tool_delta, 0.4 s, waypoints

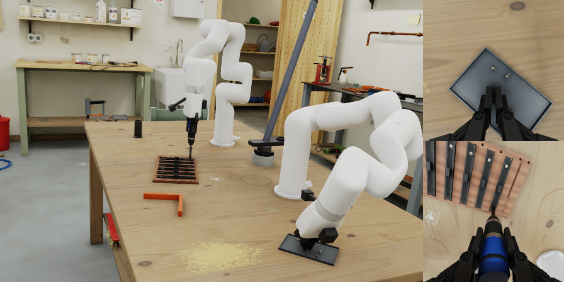R -56 399 1648, -1 100 0, -36 0 93, 31. L 301 528 964, -12 87 48, 97 0 24, 6. Camera 560, 2 27 96, 100 -7 0

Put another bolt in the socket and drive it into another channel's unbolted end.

R499502507499499500469 L500500500500500500498
